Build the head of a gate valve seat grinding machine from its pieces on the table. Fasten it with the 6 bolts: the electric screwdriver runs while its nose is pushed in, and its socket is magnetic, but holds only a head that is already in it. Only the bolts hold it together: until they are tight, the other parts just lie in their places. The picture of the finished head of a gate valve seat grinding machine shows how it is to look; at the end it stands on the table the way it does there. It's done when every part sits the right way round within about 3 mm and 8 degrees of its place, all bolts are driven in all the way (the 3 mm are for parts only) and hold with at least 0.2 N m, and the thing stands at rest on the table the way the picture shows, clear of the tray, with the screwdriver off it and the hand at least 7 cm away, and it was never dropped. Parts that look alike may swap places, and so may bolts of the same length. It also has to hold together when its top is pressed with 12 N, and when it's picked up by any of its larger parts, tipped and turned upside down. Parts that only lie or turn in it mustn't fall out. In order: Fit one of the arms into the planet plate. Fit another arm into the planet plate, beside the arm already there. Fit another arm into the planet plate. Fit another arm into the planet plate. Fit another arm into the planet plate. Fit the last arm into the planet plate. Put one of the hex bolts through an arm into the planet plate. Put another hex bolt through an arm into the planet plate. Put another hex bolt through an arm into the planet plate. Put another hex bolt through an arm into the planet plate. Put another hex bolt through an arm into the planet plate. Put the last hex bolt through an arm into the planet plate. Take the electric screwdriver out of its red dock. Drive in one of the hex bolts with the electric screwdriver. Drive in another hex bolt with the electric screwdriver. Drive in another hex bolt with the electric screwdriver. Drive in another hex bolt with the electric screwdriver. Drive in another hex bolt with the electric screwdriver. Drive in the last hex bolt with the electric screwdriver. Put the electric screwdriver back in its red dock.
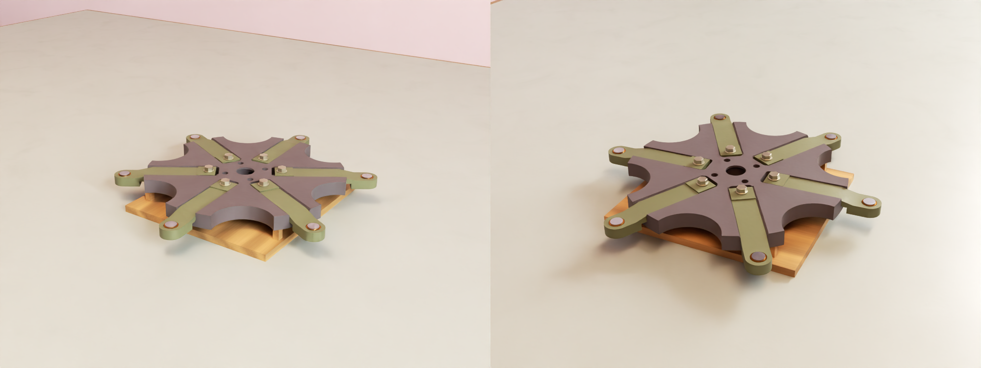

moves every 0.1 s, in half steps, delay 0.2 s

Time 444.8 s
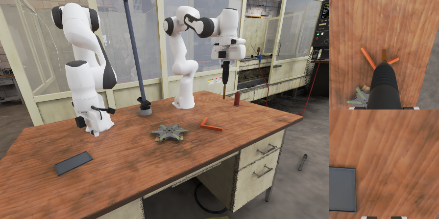C520 R421580396501600500574499433013e390456482 L591530487500600499566500425036e526457586

L564482553501424498500
L561484556502424499500
L559484558500424500500
L560488560500424500500
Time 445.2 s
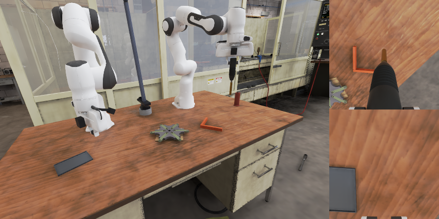C520 R421580396501600500574499433013e390456482 L605527498500600499597500474036e523458585

L560488567500424500500
L561490571500424500500
L559488572500424500500e495500480
L556488574502424501500
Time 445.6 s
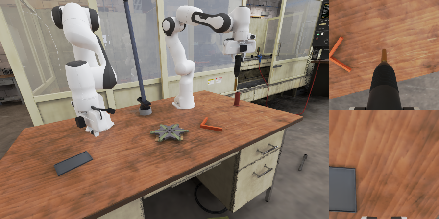C520 R421580396501600500574499433013e390456482 L618525512500600499595500532036e521458583

L553490579501424498500
L552494583501424498500
L551498587500426500500
L552504591500426500500
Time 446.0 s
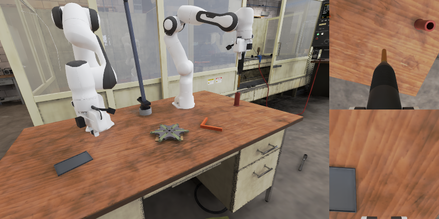C520 R421580396501600500574499433013e390456482 L630523529501600499561500579036e521458579

L548510596500430500500
L542516597500434500500
L535530591500442500500
L526544578502450501500
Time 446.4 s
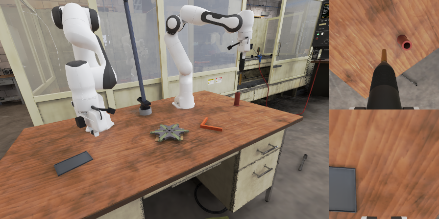C520 R421580396501600500574499433013e390456482 L641525549501600499511501599036e525457576

L513550551502470501500e515498490
L504546524501490498500
L500534506
L498522499
